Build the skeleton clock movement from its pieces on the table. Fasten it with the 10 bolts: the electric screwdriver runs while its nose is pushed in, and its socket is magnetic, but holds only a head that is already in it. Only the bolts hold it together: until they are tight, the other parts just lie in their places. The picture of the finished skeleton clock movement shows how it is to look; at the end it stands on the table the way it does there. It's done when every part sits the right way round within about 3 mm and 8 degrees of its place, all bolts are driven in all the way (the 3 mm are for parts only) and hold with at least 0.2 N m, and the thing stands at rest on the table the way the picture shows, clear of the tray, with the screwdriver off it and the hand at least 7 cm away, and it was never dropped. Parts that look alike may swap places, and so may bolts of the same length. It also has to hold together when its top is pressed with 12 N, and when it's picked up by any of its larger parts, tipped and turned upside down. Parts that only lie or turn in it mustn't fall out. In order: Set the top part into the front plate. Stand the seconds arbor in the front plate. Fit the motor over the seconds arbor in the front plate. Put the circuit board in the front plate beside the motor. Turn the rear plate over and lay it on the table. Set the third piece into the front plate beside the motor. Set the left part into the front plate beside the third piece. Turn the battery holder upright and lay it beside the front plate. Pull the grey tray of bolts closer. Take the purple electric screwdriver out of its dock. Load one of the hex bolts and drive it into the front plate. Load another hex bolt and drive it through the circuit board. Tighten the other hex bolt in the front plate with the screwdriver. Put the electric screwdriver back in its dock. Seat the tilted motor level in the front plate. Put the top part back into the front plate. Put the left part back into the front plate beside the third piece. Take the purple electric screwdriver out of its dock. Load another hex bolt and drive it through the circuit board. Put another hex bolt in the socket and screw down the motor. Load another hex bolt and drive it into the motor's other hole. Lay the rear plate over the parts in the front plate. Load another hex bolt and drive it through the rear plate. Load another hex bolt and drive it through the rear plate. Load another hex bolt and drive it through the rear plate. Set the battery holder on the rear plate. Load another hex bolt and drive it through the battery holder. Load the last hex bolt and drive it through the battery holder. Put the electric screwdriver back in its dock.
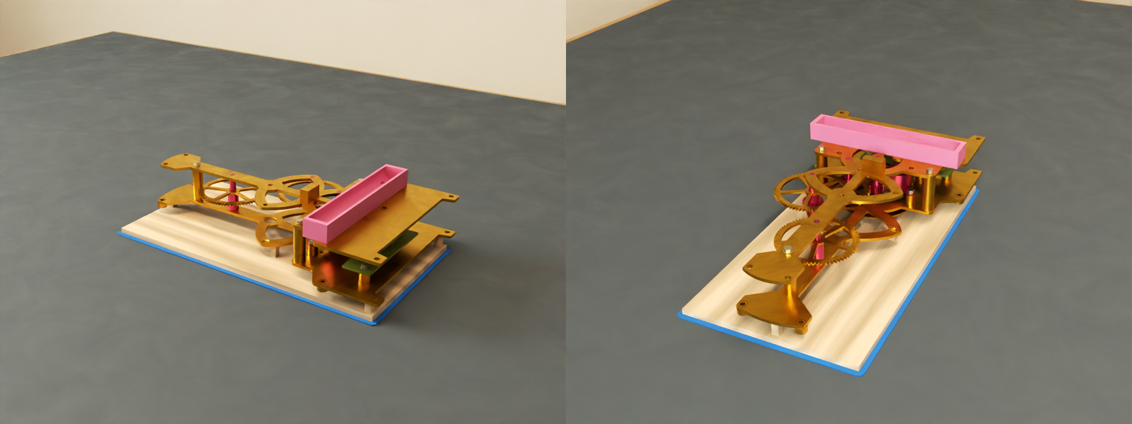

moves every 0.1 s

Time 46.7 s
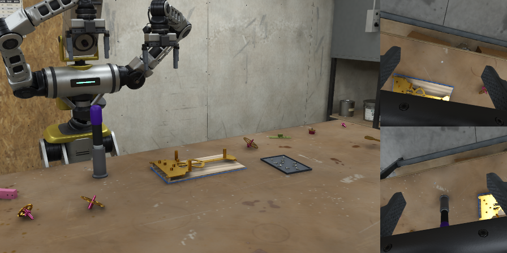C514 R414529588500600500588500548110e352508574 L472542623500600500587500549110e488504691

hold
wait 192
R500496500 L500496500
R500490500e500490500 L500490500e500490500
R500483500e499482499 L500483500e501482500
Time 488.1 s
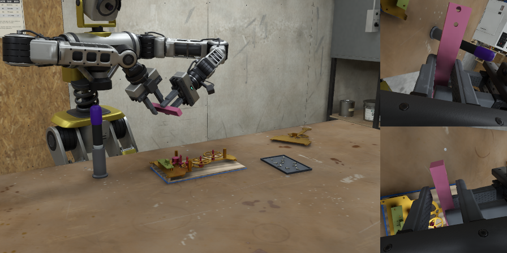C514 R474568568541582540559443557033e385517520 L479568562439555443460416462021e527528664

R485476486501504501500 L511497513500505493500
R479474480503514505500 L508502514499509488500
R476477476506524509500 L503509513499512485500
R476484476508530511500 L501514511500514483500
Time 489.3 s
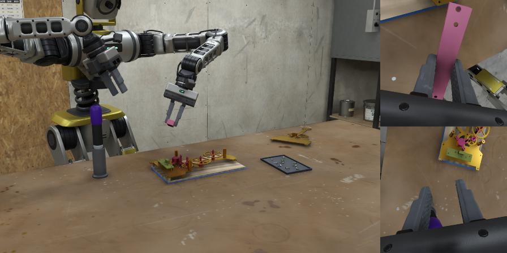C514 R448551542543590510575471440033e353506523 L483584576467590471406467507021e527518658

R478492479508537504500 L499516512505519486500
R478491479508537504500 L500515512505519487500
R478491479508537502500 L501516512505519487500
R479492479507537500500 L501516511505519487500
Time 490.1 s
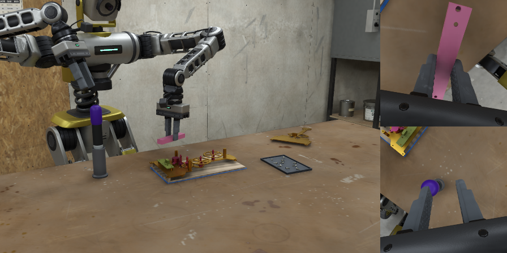C514 R429544524540590485478494403033e337511529 L483600585495600497416498554021e522516642

R485493486504526498500 L500524504501506496500
R488496489503519499500 L500522502501503498500
R492496493503513499500 L500515500
R496498496 L500508500
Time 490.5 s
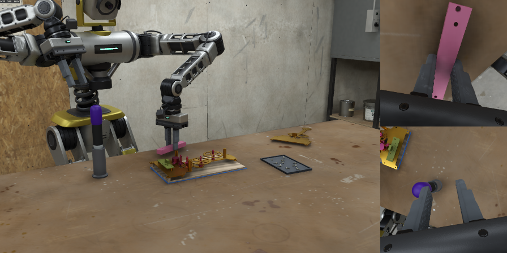C514 R423541519536591479449500414033e334511531 L483610586499600499419500559021e521520638

R499499499500502500500
R500500500
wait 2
L500500500
L500502500
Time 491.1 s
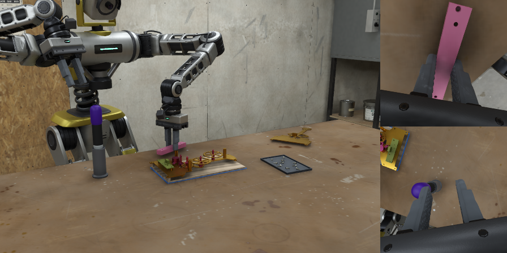C514 R423541519536591478448500415033e334511531 L483610586499600499419500559021e521520638

L501505500
L501505499
L501504499
hold
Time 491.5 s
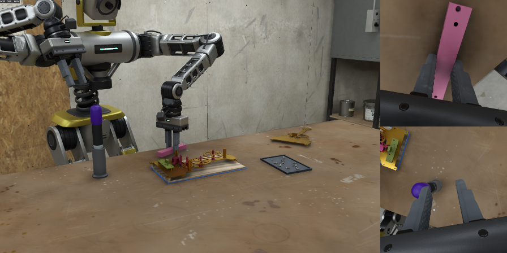C514 R423541519536591478448500414033e334511531 L484611586499600499419500559021e521521638

hold
hold
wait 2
L500501500499500500515
L500500499499500500513
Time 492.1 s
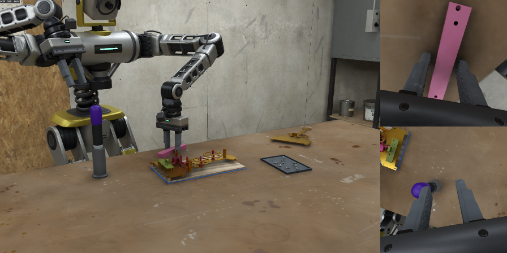C514 R423541519536591478448500414033e334511531 L484612586500600498419501559035e521521638

L500496499
L500484499
L500473500
L500468501
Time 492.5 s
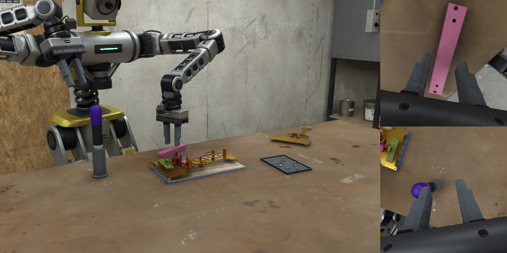C514 R423541519536591478448500414033e334511531 L484604586499600498419501559034e521518640

L500470501
L500477500
L501484500
L500492500
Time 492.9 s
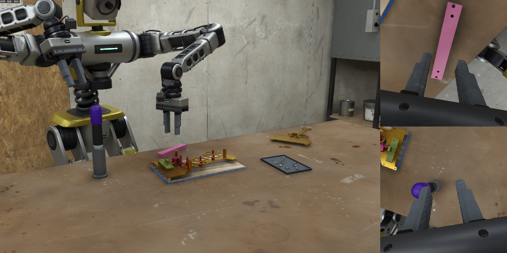C514 R423541519536591478448500414033e334511531 L484594586499600498419501559034e522512642

hold
hold
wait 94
L500499500
L502490502
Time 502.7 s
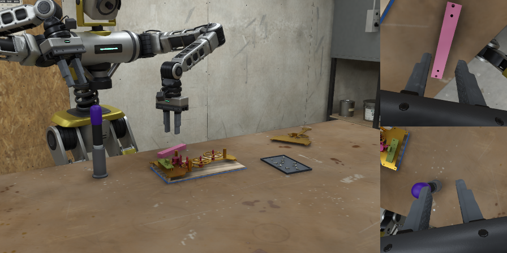C514 R423541519536591478448500414033e334511531 L484594586499600498419501559034e522512642

L504480505501500500500
L507485511
L511498516501500500500
L510508514
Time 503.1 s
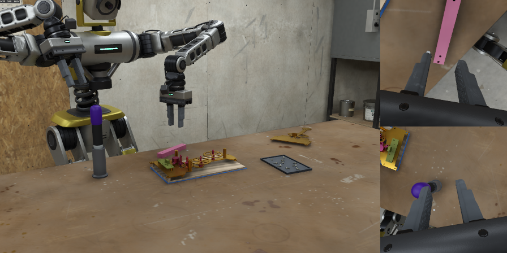C514 R423541519536591478448500414033e334511531 L487589590499600499419500559034e523510648

L505511507501500500500
L501509502
hold
hold
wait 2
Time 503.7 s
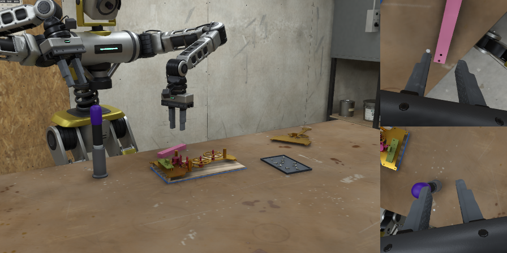C514 R423541519536591478448500414033e334511531 L488593592499600500419500559034e524511649

hold
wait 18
L500503500
L500514500
L500525500
